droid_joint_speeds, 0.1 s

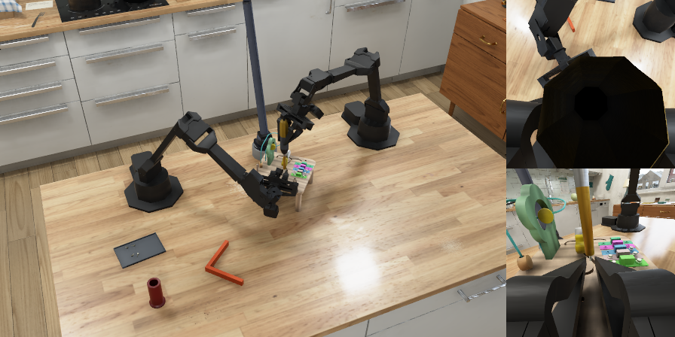R joints 39 35 91 74 89 54, 271 -42 116, -73 65 -22, 67 74 -1, 10. L joints 66 20 61 5 71 -11, 265 -43 255, 10 -46 -88, -98 -22 0, 28. Camera 1589 -671 1310, -73 28 -63, 37 93 -1

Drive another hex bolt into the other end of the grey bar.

[0.00, 0.00, 0.00, 0.00, 0.01, 0.00, 0.85, 0.00, 0.00, 0.00, 0.00, 0.00, 0.00, 0.66]
